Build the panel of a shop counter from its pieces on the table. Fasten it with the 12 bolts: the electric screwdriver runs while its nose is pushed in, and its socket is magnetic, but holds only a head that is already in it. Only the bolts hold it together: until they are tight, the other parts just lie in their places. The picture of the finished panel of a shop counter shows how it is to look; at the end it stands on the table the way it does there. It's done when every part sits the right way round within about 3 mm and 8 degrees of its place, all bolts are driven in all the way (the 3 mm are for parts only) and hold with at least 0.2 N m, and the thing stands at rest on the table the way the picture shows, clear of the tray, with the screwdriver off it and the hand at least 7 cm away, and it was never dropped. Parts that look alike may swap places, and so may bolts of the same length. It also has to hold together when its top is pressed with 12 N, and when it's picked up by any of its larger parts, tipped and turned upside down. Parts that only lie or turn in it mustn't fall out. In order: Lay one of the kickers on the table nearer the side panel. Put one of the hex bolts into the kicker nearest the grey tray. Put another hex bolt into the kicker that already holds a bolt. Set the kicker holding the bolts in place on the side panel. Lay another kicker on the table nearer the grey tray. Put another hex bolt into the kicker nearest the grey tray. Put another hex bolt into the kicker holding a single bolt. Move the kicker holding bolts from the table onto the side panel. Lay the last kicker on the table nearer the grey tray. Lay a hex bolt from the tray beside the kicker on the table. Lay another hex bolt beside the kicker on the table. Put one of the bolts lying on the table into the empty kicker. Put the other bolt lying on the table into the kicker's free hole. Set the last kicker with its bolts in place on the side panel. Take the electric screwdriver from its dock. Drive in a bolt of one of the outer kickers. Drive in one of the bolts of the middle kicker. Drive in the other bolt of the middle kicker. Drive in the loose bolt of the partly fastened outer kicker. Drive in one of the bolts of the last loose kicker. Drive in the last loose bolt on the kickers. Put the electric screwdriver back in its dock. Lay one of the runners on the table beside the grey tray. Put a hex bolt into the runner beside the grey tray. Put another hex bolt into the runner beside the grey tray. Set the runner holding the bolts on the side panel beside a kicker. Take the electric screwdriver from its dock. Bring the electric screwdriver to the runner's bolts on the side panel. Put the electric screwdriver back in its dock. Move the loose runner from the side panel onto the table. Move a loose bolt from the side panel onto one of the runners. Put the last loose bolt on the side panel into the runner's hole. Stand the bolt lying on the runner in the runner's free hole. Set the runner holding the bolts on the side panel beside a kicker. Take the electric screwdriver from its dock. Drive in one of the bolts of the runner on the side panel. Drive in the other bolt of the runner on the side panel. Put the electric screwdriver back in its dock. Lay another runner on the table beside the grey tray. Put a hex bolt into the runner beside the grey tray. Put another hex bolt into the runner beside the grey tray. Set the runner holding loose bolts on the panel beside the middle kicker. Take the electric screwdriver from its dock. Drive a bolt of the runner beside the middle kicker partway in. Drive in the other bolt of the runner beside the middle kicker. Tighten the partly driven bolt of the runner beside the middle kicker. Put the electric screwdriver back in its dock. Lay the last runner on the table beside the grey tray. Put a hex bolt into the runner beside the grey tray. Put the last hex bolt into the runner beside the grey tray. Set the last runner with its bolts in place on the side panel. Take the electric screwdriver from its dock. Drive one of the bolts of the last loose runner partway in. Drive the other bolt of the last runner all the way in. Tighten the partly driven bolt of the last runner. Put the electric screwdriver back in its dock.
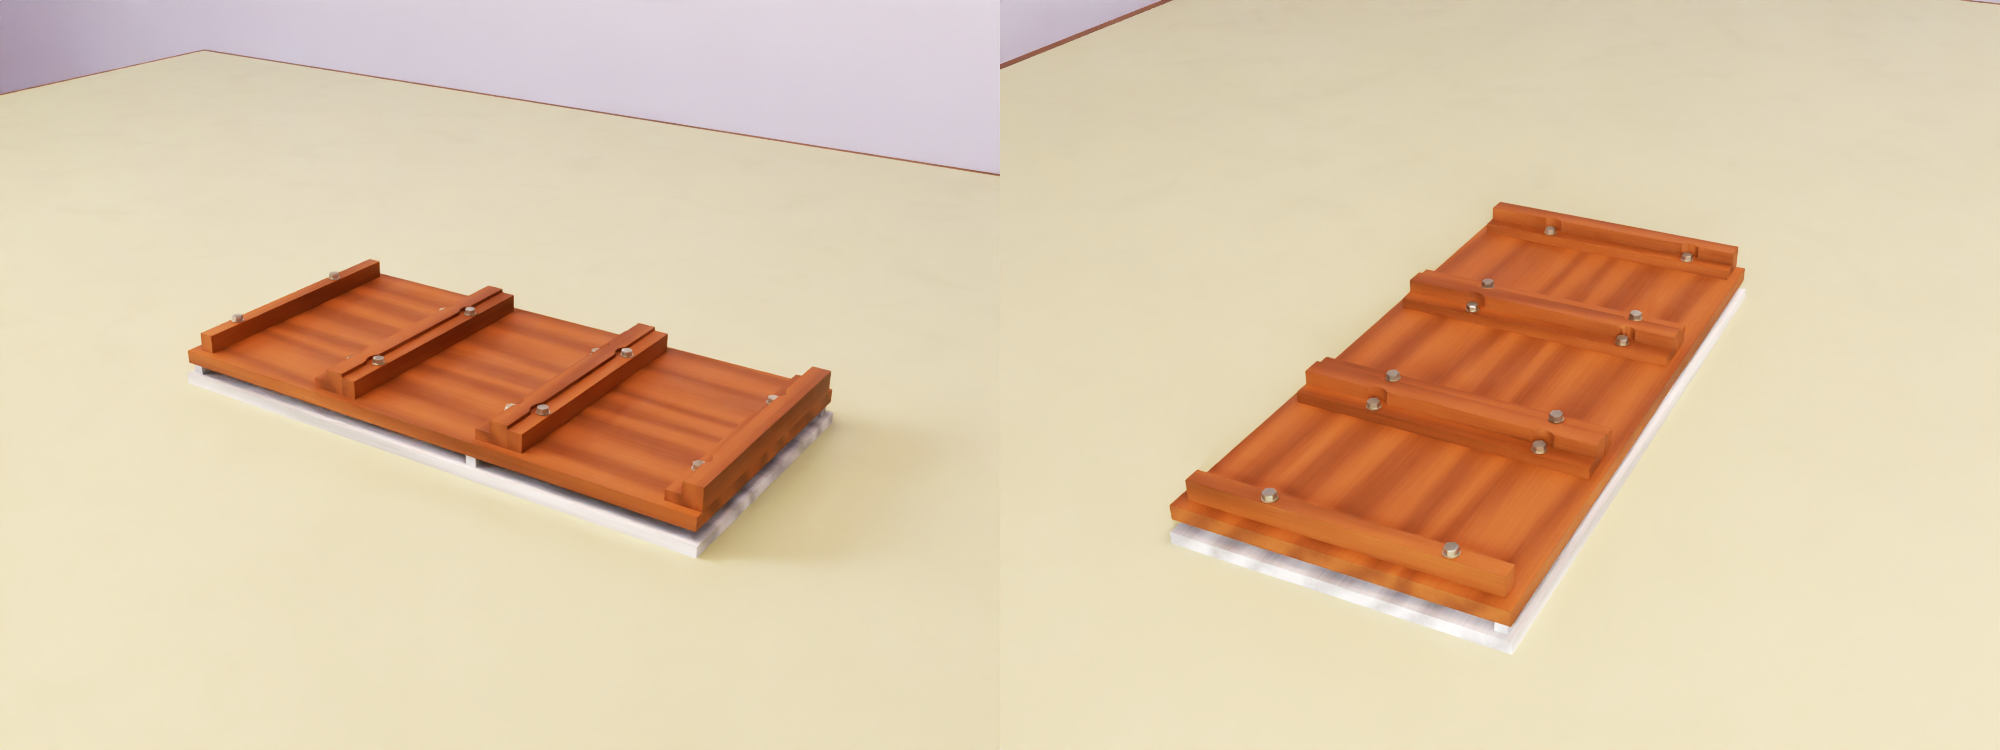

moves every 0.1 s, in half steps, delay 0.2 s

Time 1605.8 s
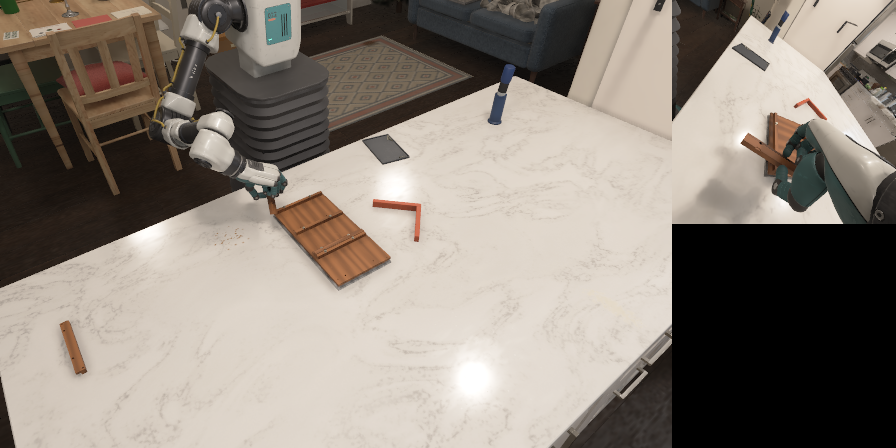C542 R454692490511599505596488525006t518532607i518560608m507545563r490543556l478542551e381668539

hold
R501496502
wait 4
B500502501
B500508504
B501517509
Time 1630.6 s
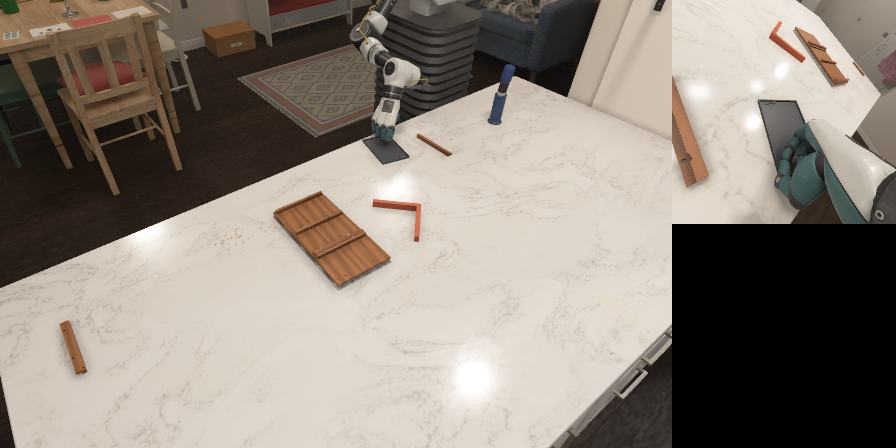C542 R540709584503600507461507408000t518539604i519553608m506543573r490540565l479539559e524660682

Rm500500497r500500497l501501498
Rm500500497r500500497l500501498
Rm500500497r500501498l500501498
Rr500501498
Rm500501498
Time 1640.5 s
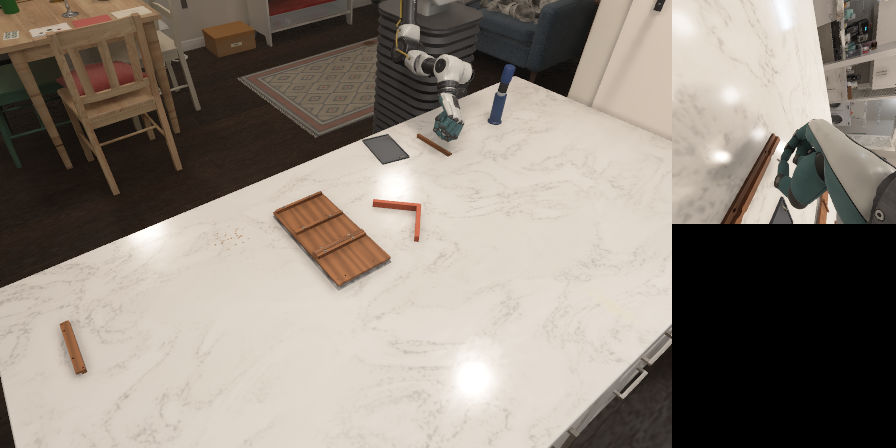C542 R578700570446578468558507419000t518538607i519552608m507543572r490541564l479539558e564672678

R508514498476496533500
R508514498479496530500
R506512499482498524500
R504506500486498518500
R503504501492498511500
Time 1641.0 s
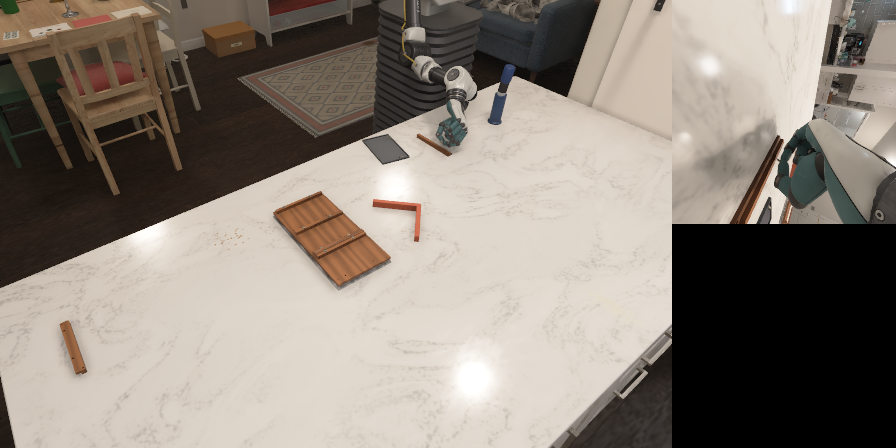C542 R580703568430555454558506419000t518538607i519552608m507543572r490541564l479539558e571676683

R501500502496498506500
hold
R501494502498500501500
hold
hold
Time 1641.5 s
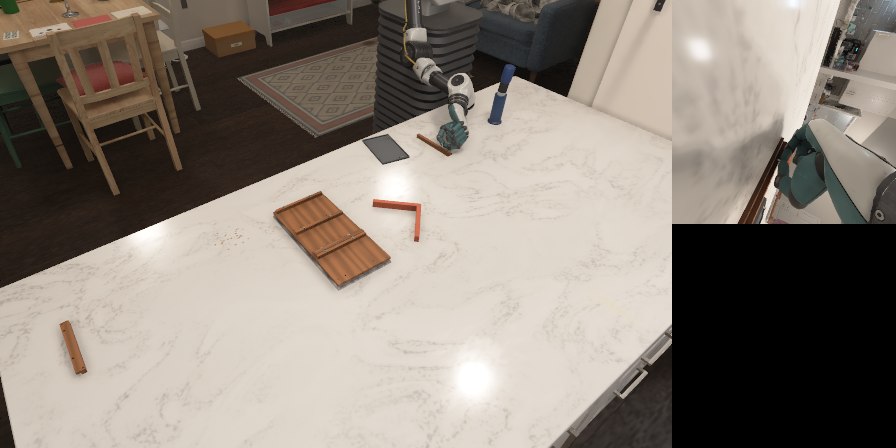C542 R580704568428549452558506419000t518538607i519552608m507543572r490541564l479539558e571676684

hold
hold
hold
R499496503
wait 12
R500498504
R500500504
R501502506
hold
R500500504
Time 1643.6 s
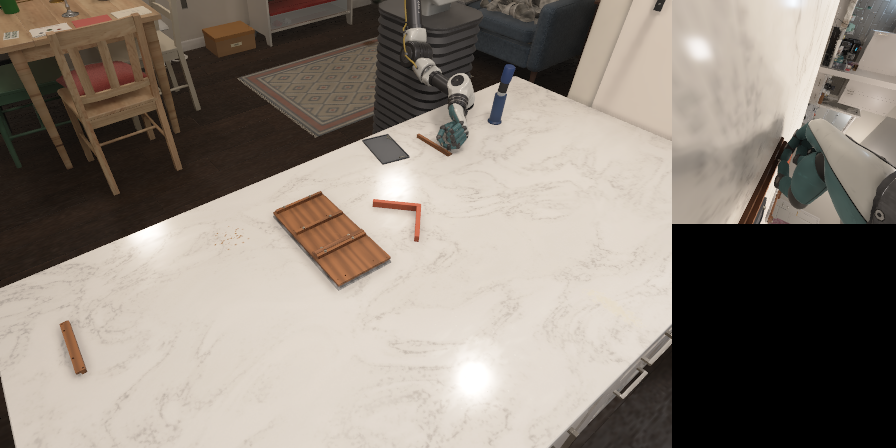C542 R580704568428549452558506419000t518538607i519552608m507543572r490541564l479539558e571677684

hold
R498498501
R497498499
R497498499
hold
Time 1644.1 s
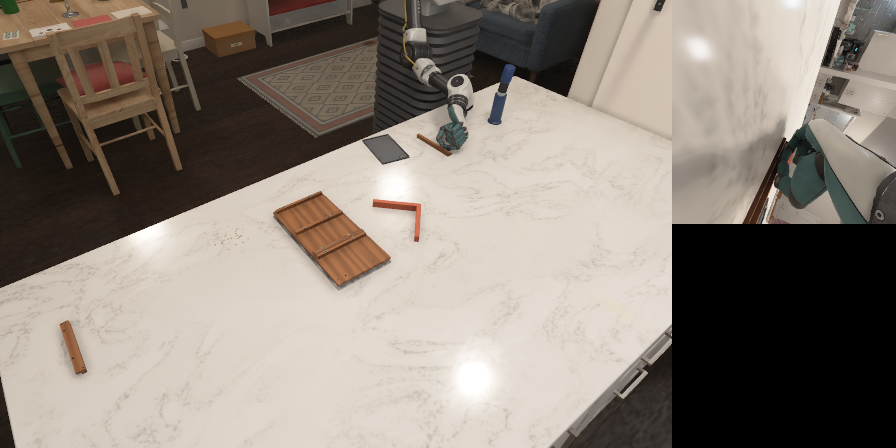C542 R580705568428549452558506419000t518538607i519552608m507543572r490541564l479539558e571677684

R500496504
R501496506
hold
R501498502
hold
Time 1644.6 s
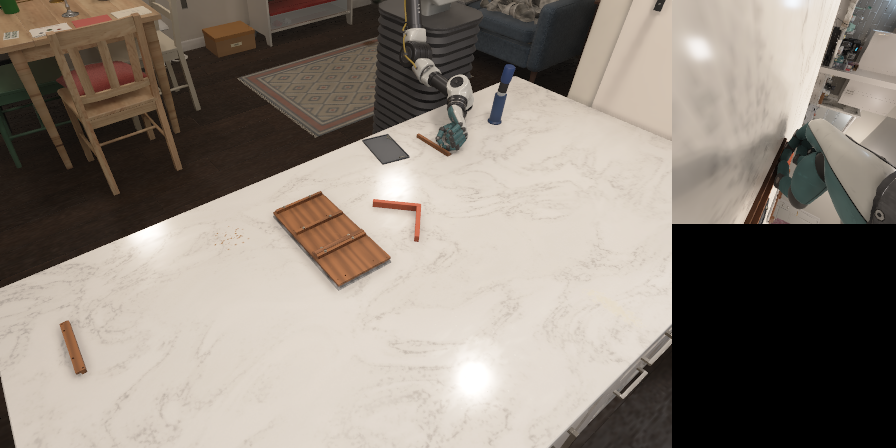C542 R579706569428549452558506419000t518538607i519552608m507543572r490541564l479539558e571677684

hold
hold
hold
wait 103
Rt500499500i500503500m500500501r500500501l500500501
Rt500497500i499506500m500500502r500500502
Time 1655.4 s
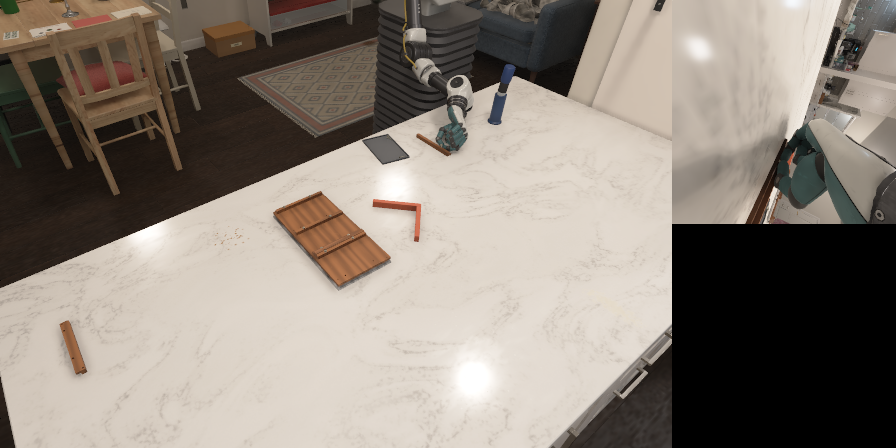C542 R579706568428549452558506419000t518538607i519552608m507543572r490541564l479539558e571677684

Rt500496500i499507500l500500502
hold
Rt500499500
R502494504
R502492504
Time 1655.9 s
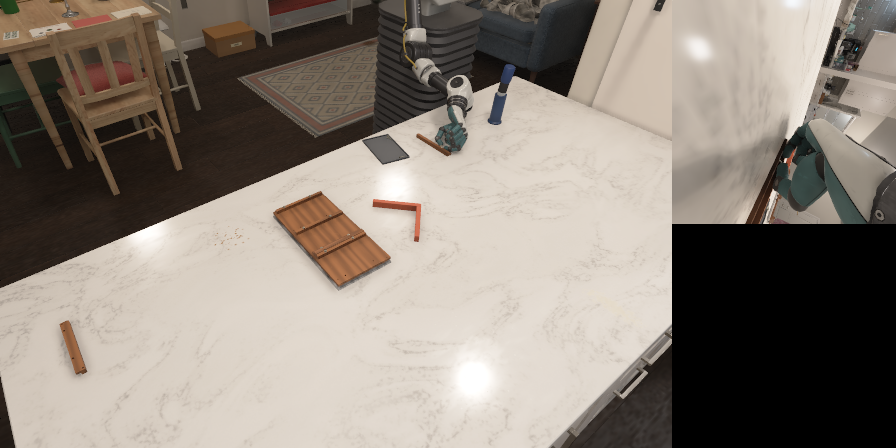C542 R579706568428549452558506419001t518535606i518559608m507543574r490541566l479539560e571677684

R504488505
R507480506
R506474508501502497500i500499500
R502470510500504496500
R494470511498510492500
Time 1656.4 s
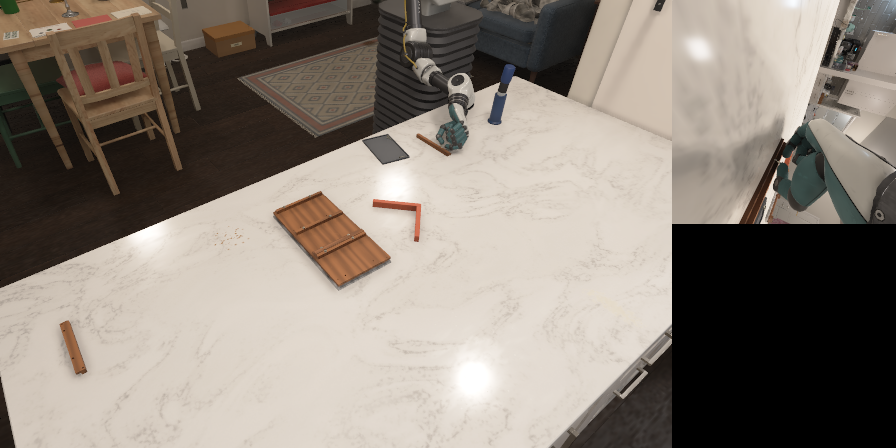C542 R580703569428550452558506419001t518535607i518559608m507543574r490541566l479539560e571677684

R483474515498516486500
R472480515498522481500
R464486517498526477500
R460492519497530475500
R460494519498530472500
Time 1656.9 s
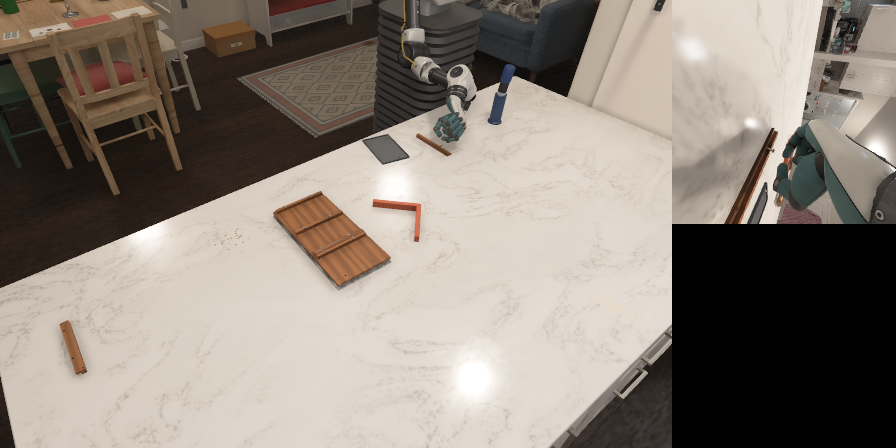C542 R576699572429559461546498411001t518535607i518558608m507543574r490541566l479539560e568677685

R459496517498530472500
R460496519496530473500
R458498519496532473500
R460496519496530473500
R459496517499530474500
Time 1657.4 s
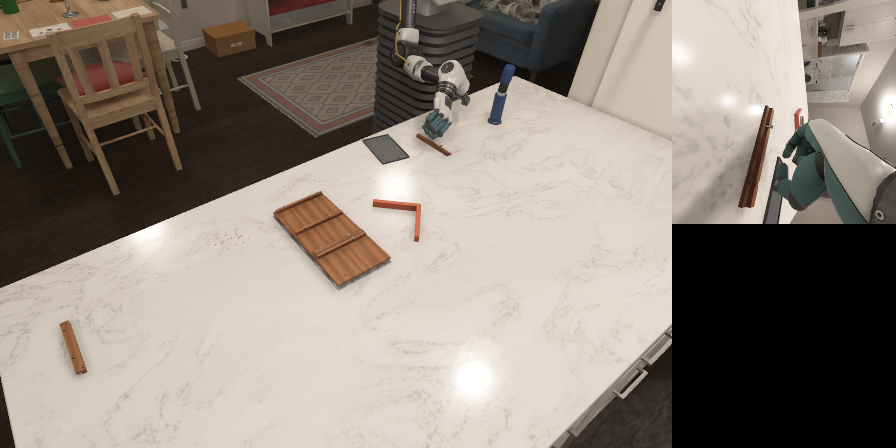C542 R566699577437574477520488403001t518535607i518558608m507543574r490541566l479539560e561677684

R460496519499530474500
R458496519499530474500
R456496520496530473500
R456496518496530473500
R457496518497530475500
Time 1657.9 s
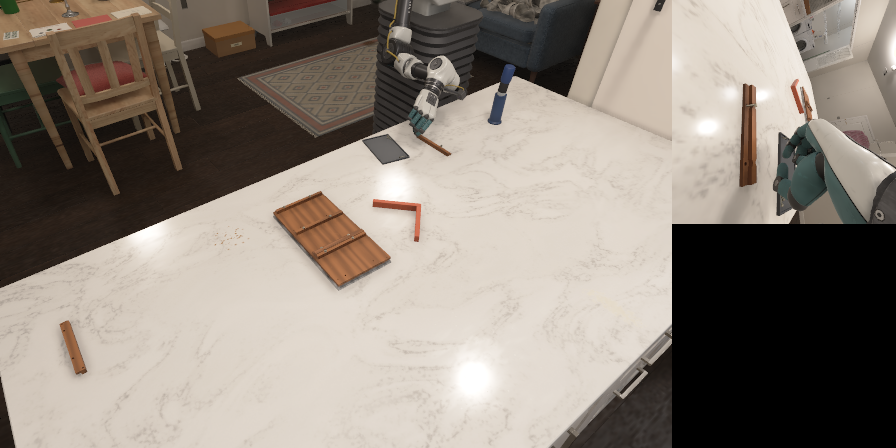C542 R556700582451587490492484402001t518535607i518558608m507543574r490541566l479539560e551675684

R457494518498530472500
R458496519498530472500
R459496521498530472500
R459500521499530474500
R456498520497530475500
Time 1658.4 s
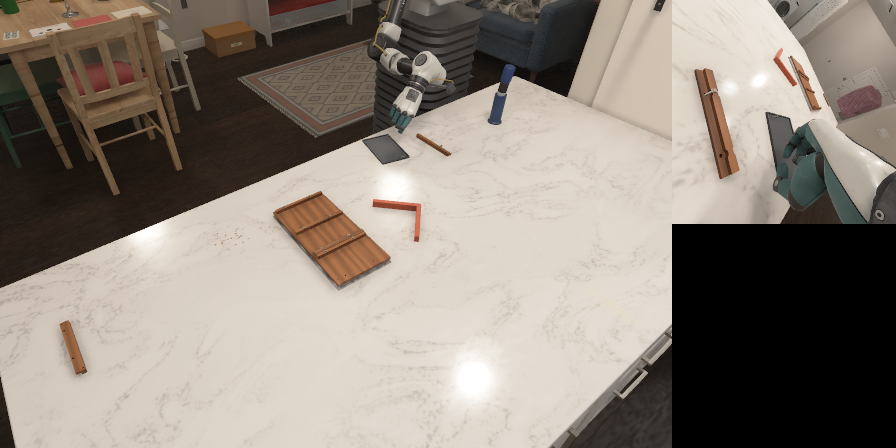C542 R546701586472596498464488408001t518535607i518558608m507543574r490541566l479539560e538670684

R458498519496530473500
R460496519497528475500
R466496518498526477500
R474496514500520480500
R482496513500514487500
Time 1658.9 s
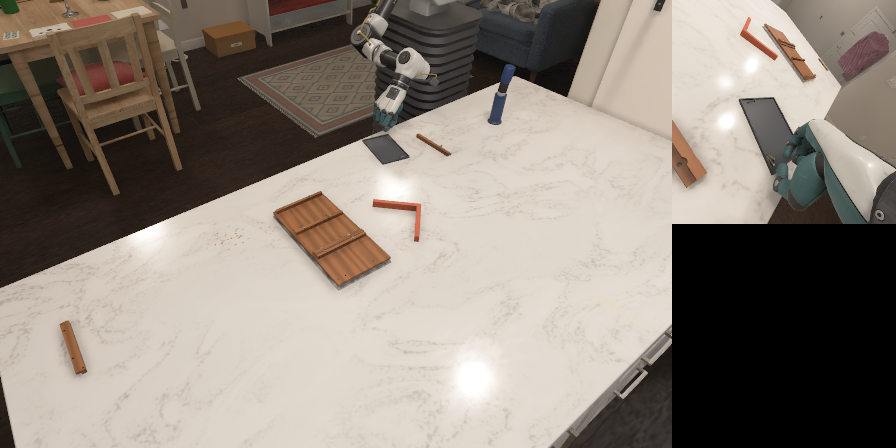C542 R537701591495600500439497421001t518535607i518558608m507543574r490541566l479539560e522661685

R488494508498508492500
hold
R499496503
hold
hold
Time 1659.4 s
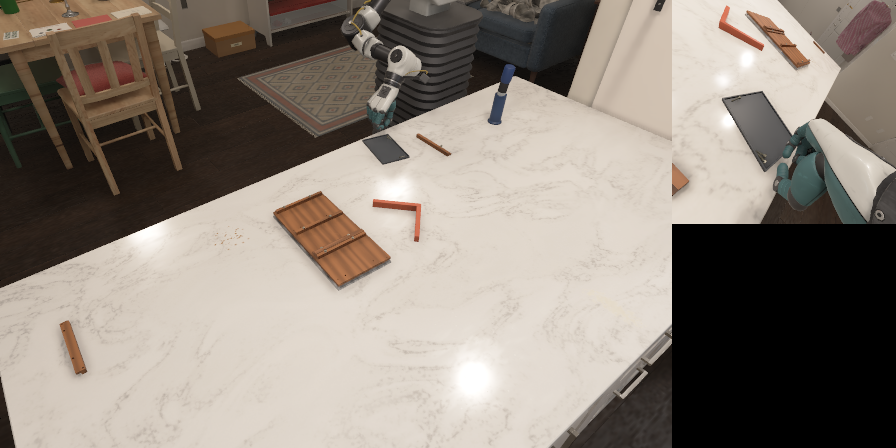C542 R535701592500600500435500424001t518535607i518558608m507543574r490541566l479539560e516655685

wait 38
R502498499502500499500
R506504495504500498500
R511510486505500496500
R519518478506500495500
R519520478505500496500
R518522483505500496500
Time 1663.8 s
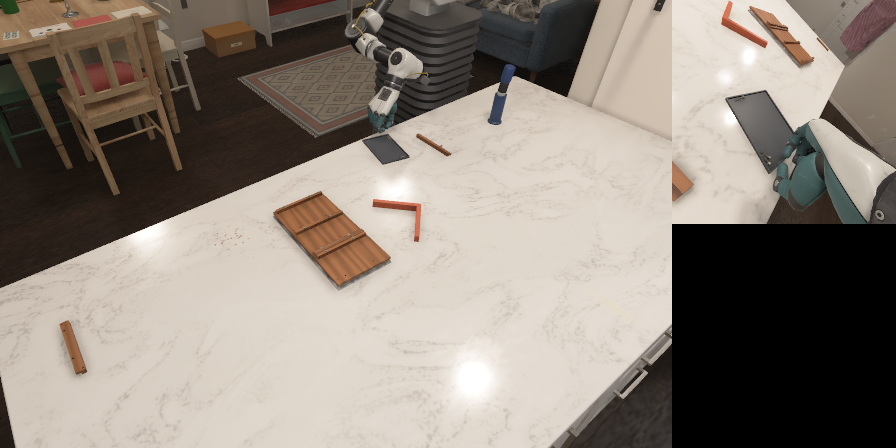C542 R537704589502600503435504424001t518535607i518558608m507543574r490541566l479539560e522659683

R511518490
R506514499
R502508504
hold
R499502503
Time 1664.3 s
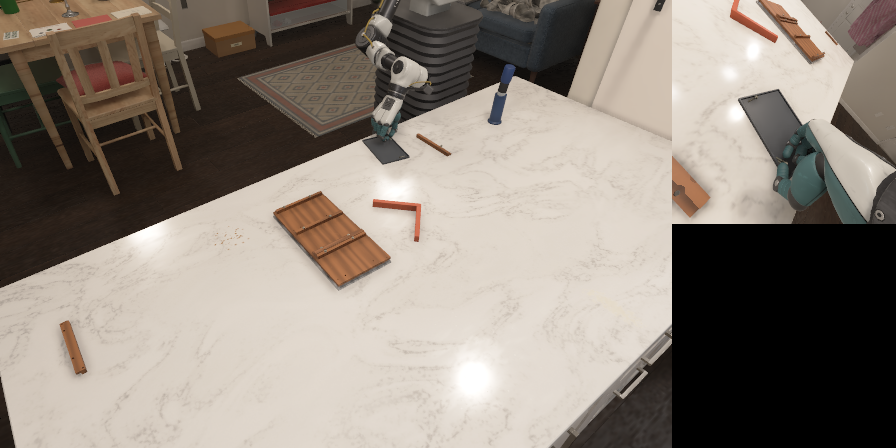C542 R539708586504600506435507424000t518535606i518558608m507543574r490541566l479539560e529663681

hold
Rt500503501i501495501
Ri501495500
Rt500503501i501495500
Rt500499501i500498500
Rt500500499i500497498m500500499r500500499l500500499
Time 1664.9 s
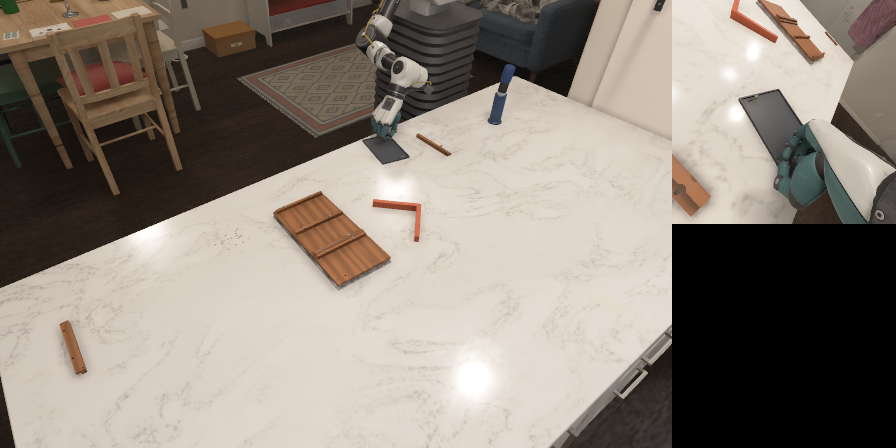C542 R539708586504600505435507424000t518537606i519555608m507543574r490541566l479539560e529663681

R499502503t500501499m500500497r500500497l500500497
Rt500502499i500496498
Rt500502500i500497499m500500497r500500497l500500497
Rm500500497r500500497l500500498
Rt500502500m500500497l500500498
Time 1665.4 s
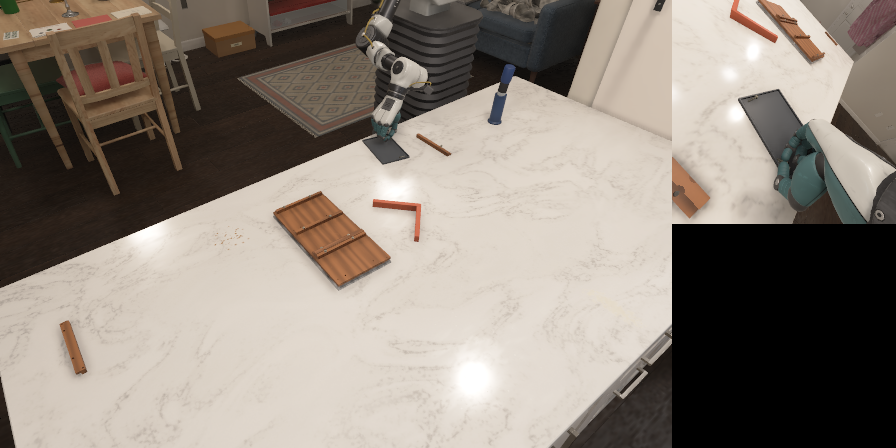C542 R539709586504600506435507424000t518538605i519551607m507543571r491541563l479539557e529664681

Ri500498499m500500497r499501498l500501498
Rr499501498
Rm500501498
Rl500500499
hold
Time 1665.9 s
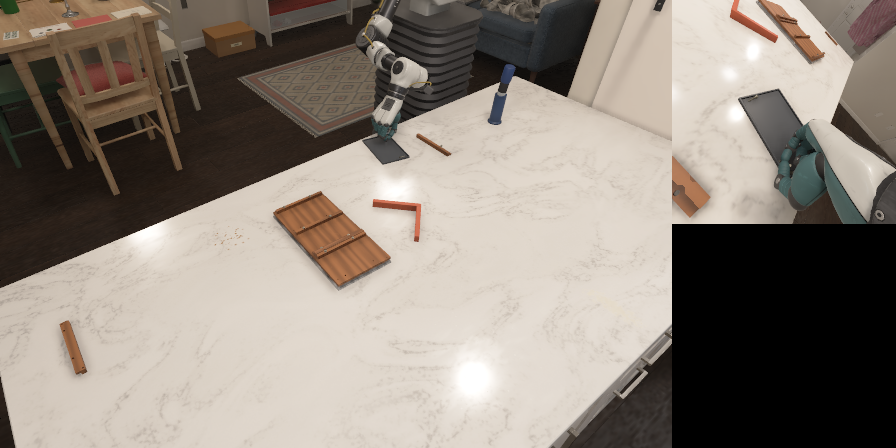C542 R539709586504600505435507424000t518538605i519551607m507544567r490541560l478541554e529664681

hold
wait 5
Ri500499500
R499496503t500501501m500500501l501500501
R499492503t500500501m500499502r500500501
R501484502m499499503r500500502l501500502
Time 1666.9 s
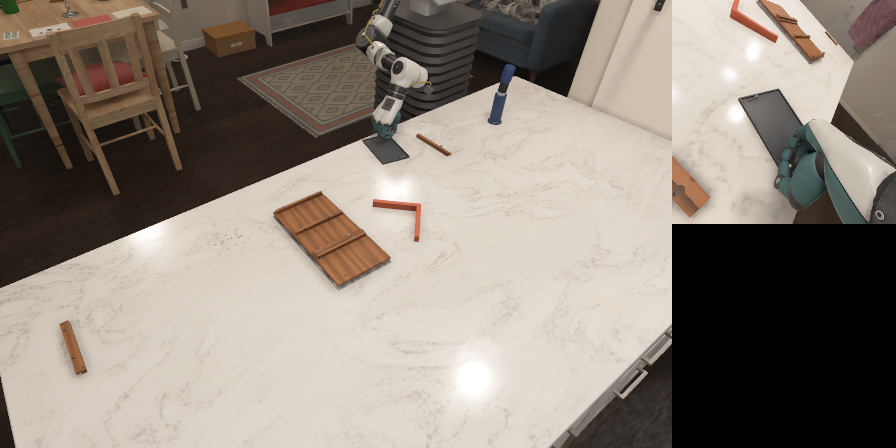C542 R539709586504600505435507424000t518538605i519551607m507544566r490541559l478540554e529664681

R504476500501496502500t500501500
R510472498500490504500m500500502r500499502l500499502
R518474496501482506500m500500502r500499502
R528480494501474511500
R535482490500468513500m500500502l500500501
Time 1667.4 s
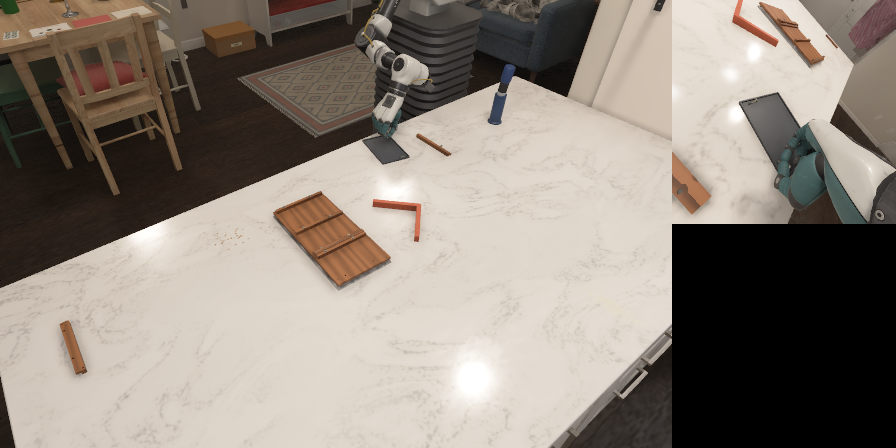C542 R540705586502600506439506421000t518538606i519551608m506543569r490541562l479540556e529663680

R539488489500464513500r500500501
R539490489500464513500
R537490489500464515500
R537492489500464515500
R539492489500462513500
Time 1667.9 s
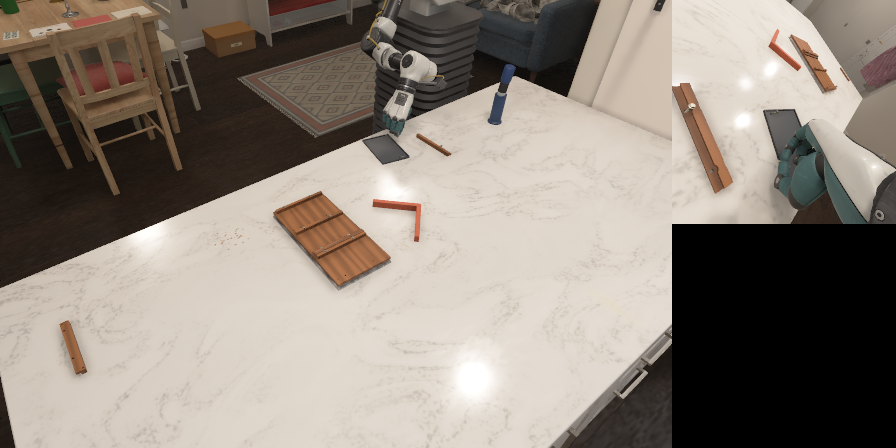C542 R549702582488599505465501406000t518538606i519551608m507543571r490540564l478539557e536666679

R539492489500462513500
R539492489500462513500
R537492489500464515500
R537492489500464515500l501500501
R536490488498464514500
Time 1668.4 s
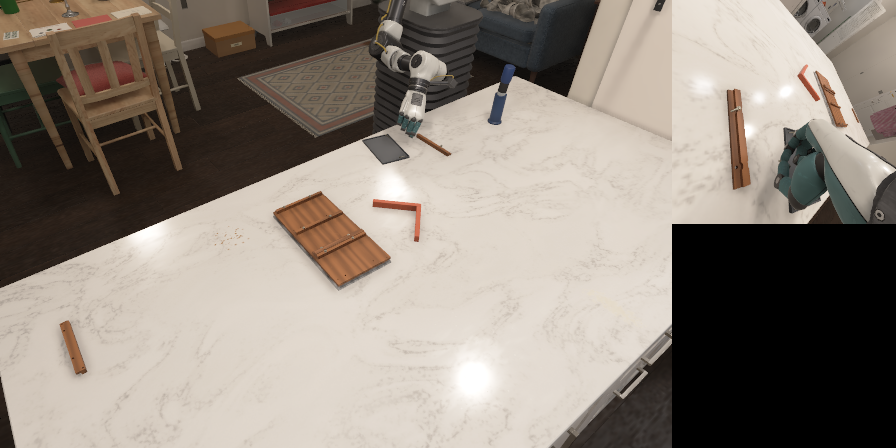C542 R557701579476597501493499400000t518538606i519551608m507543571r490540564l478539557e544668678

R537494489500462513500
R537492489500462513500
R540492490500462513500
R540490490500464513500
R539490489500464515500
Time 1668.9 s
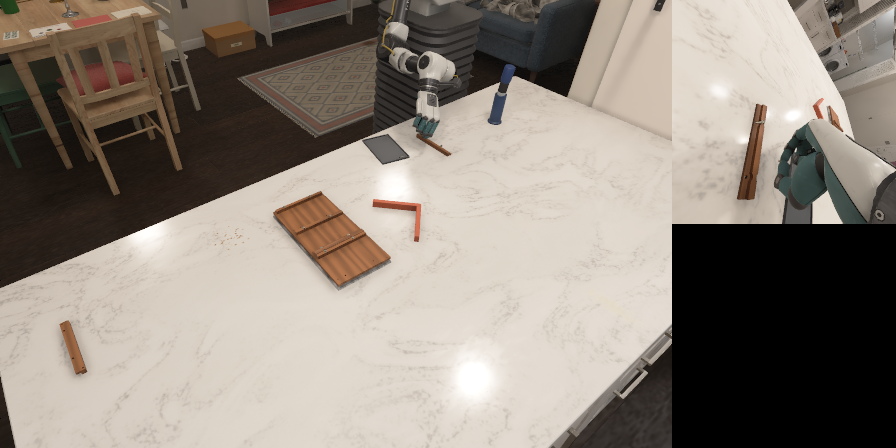C542 R566700576466593491525500403000t518538606i519551608m507543571r490540564l479539558e550669677

R535490490500464515500
R530492493500468513500
R524494495500474509500
R518494496498482505500
R513494499500488504500
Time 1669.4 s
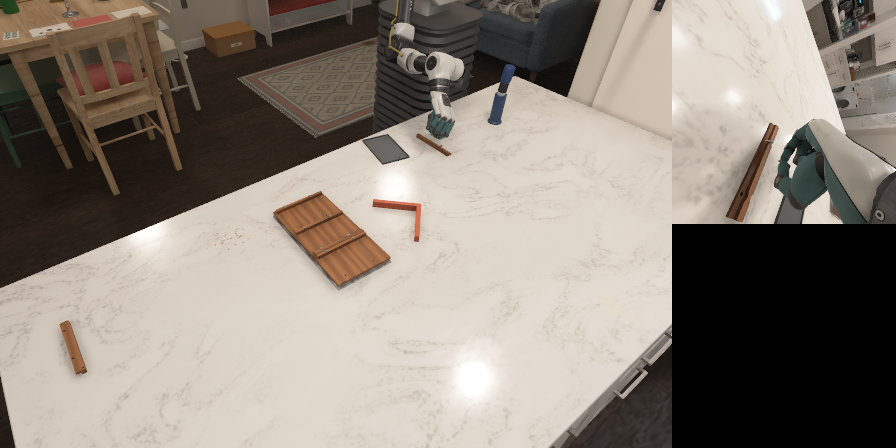C542 R574699572458589480552505415000t518538606i519551608m507543571r490540564l479539558e556669675

hold
hold
R499496503
hold
hold
hold
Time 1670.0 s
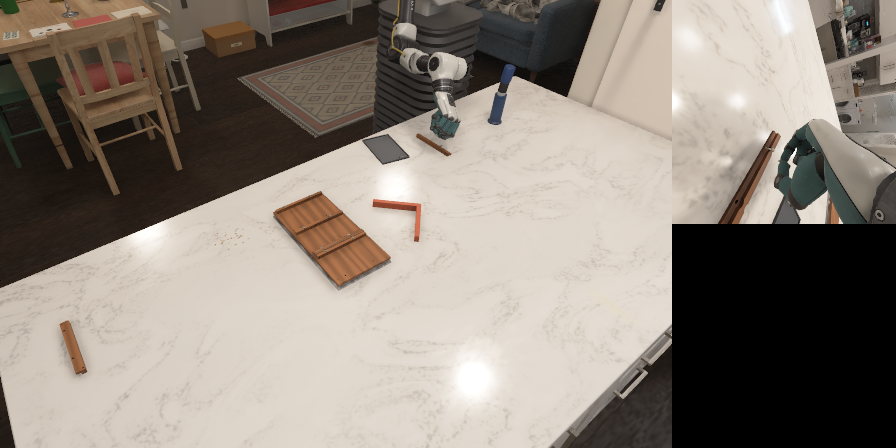C542 R576699572458588478558507419000t518538606i519551608m507543571r490540564l479539558e557669675

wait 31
R501494502
R503494501
R504494498
R504496498
R503496496
R504496498500502500500
hold
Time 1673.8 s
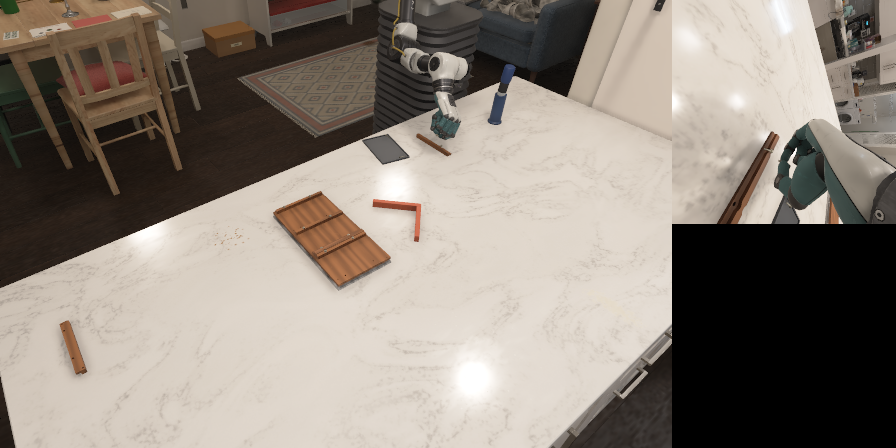C542 R576698571458588478558507419000t518538606i519551608m507543571r490540564l479539558e558668674

hold
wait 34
R501494502
hold
R503496501
hold
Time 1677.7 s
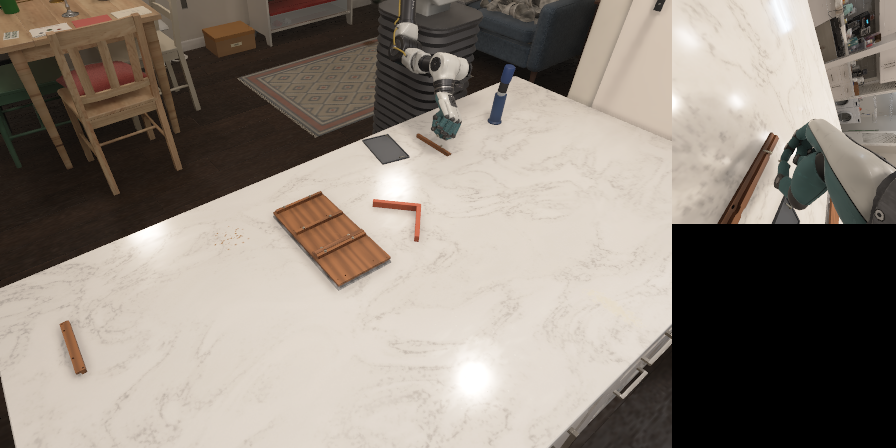C542 R577698570458588478557507418000t518538606i519551608m507543571r490540564l479539558e559668674

R503496501
R503494501
hold
hold
hold
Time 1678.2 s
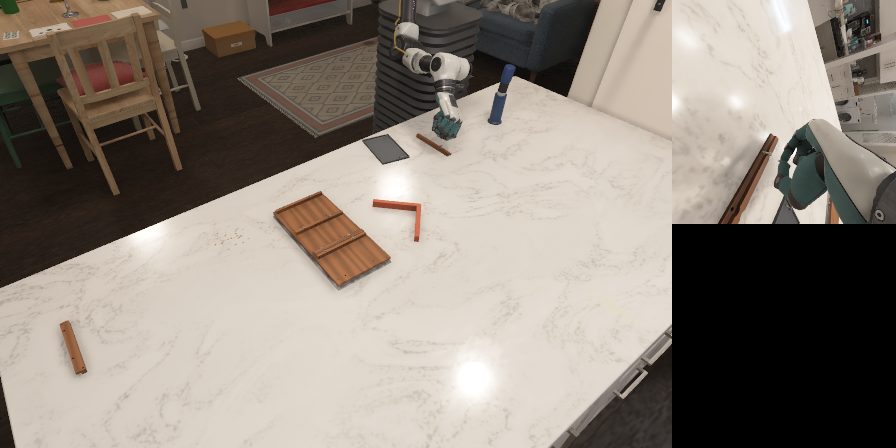C542 R577698570458588478557507418000t518538606i519551608m507543571r490540564l479539558e560668674

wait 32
R500496504
R497496508
R494496511
R491494513
R492494515
R492494512
R494496511
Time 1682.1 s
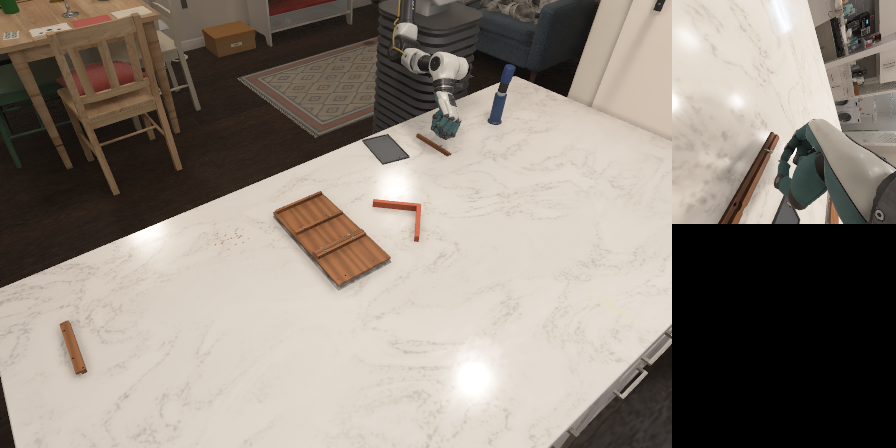C542 R576698572458588478557507418000t518538606i519551608m507543571r490540564l479539558e557669675

R497496508
hold
hold
hold
hold
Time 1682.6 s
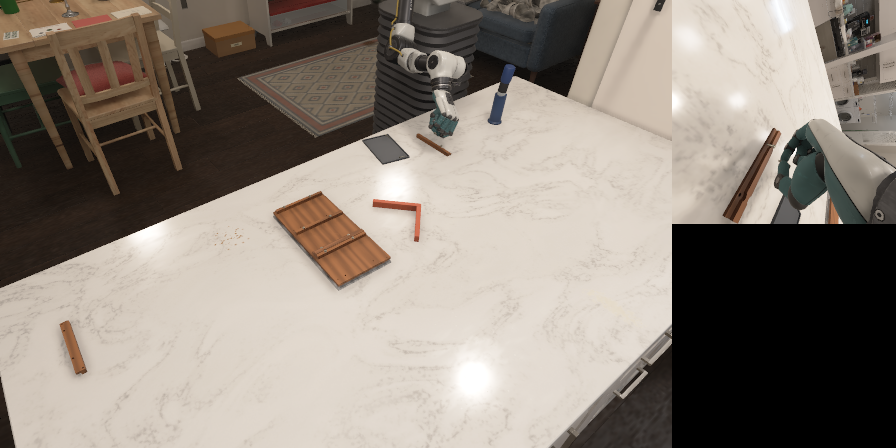C542 R575698573458588478557507418000t518538606i519551608m507543571r490540564l479539558e556669676

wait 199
R502498508500500496500
R502500514502500490500
R504504522505500482500
R505508531511500475500
R510510540513500467500
R514512544514500463500
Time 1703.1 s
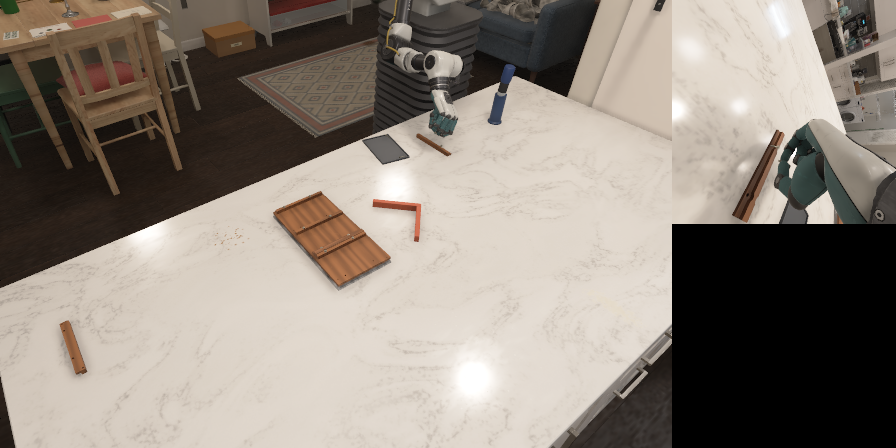C542 R576699577467593481557504418000t518538606i519551608m507543571r490540564l479539558e550670678

R517514545515500462500
R516514543514500465500
R513514538512500470500
R510516531509500476500
R506516517506500484500
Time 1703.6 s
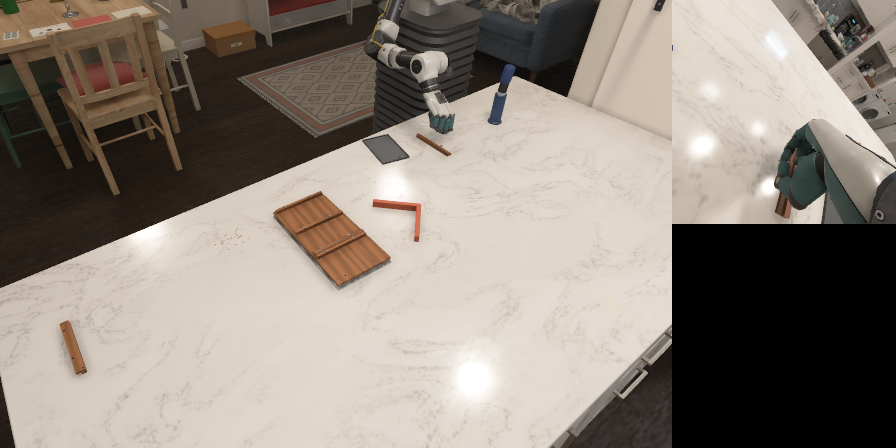C542 R581705588497600494557496418000t518538606i519551608m507543571r490540564l479539558e535667682

R504516509
R502514504
R502512504
R499508503
R499504503
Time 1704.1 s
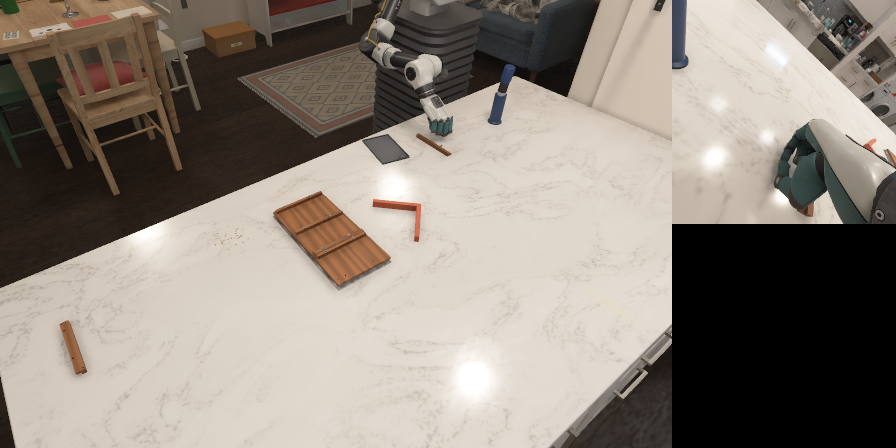C542 R582709590502600496557495418000t518538606i519551608m507543571r490540564l479539558e533668684

hold
hold
hold
hold
hold
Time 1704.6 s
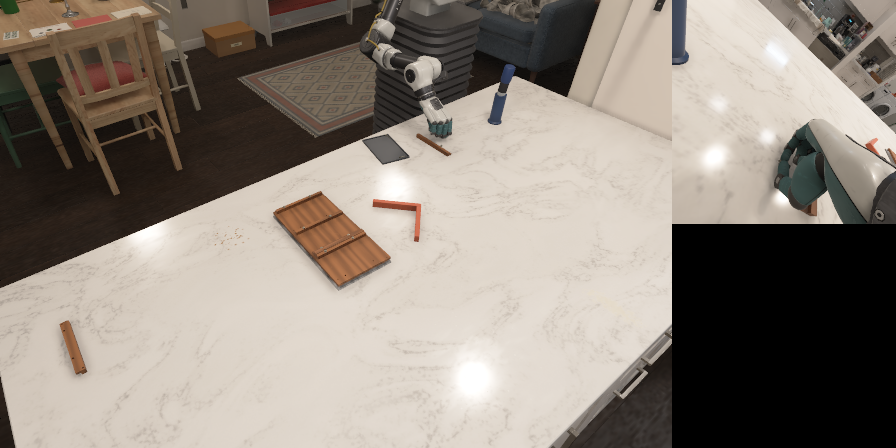C542 R582710590502600495557495418000t518538606i519551608m507543571r490540564l479539558e533668684

hold
hold
hold
hold
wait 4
Ri500499500
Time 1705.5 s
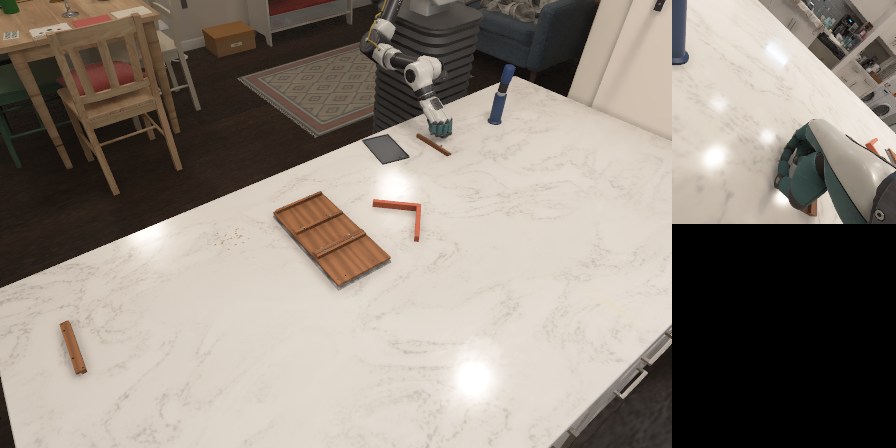C542 R582710590502600495557495418000t518538606i519551608m507543571r490540564l479539558e533668684

Rt500501500i500499500
Rt500498500i500502500
Rt500496500i500504500
Ri499507500
Rt500499500m500500501r500500501l500500501
Rm500500502r500500502
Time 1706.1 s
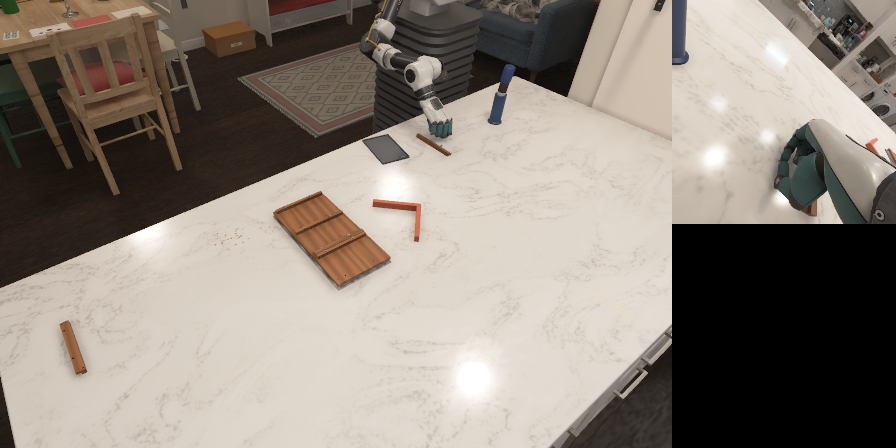C542 R582710590502600495557495418000t518536606i519554608m507543572r490540564l479539558e533668684

hold
Rm500500502l500500501
R502490504
R499484503
R493474499
R485470496503500501500
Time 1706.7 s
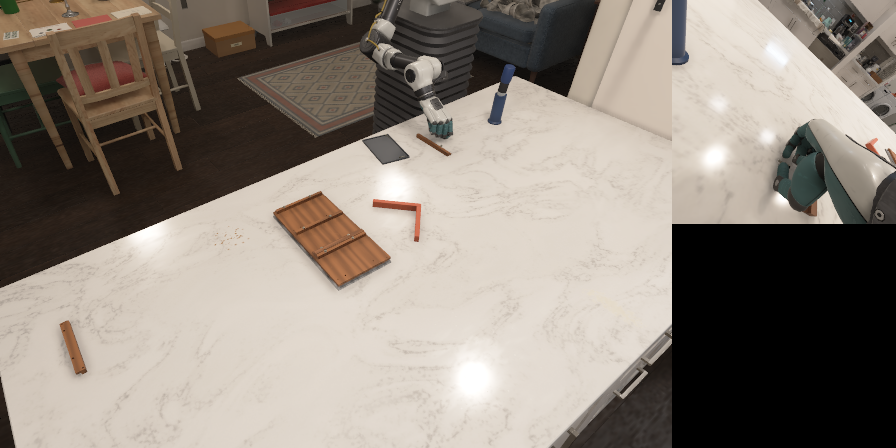C542 R582709590502600495557495418000t518535606i518559608m507543574r490540566l479539560e533668684

R475466489504500503500
R469470486506500504500
R470478488504500505500
R477488493504500503500
R488492497
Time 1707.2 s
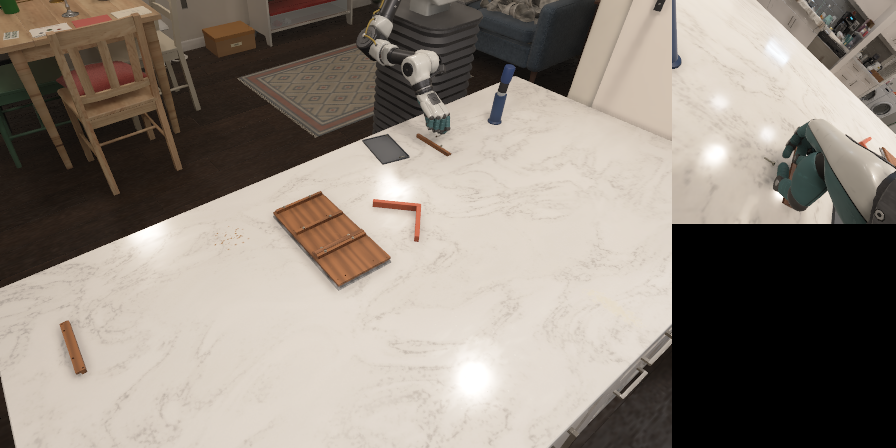C542 R577703587501600498557498418000t518536606i518559608m507543574r490540566l479539560e529662680

hold
hold
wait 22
R502496504
R505500506
R514504511497500499500
